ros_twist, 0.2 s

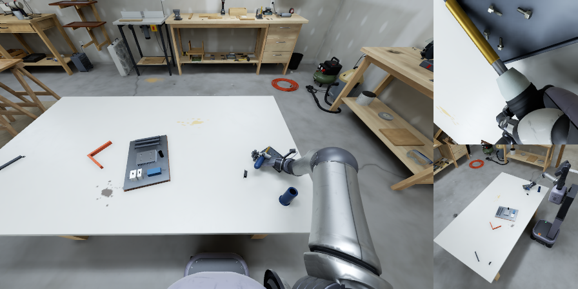R 596 -202 831, 67 69 27, 4 34 -94, 0, tips 14 55 98, 17 60 105, 4 33 102, -11 47 102. Base. Head 0 50. Camera 127 -1 1432, 65 0 -76, 0 -100 0

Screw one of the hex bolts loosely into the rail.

twist: {linear: {x: -0.006, y: 0.009, z: 0.002}, angular: {x: 0.00, y: 0.00, z: 0.00}}
gripper: {position: 0.000}
thumb: {thumb_x: 0.000, thumb_y: 0.000, thumb_z: 0.000}
index: {index_x: 0.000, index_y: 0.000, index_z: 0.000}
middle: {middle_x: 0.000, middle_y: 0.000, middle_z: 0.000}
ring: {ring_x: 0.000, ring_y: -0.005, ring_z: -0.005}
cmd_vel: {linear: {x: 0.000, y: 0.000}, angular: {z: 0.00}}
head: {pan: 0.00, tilt: 0.00}
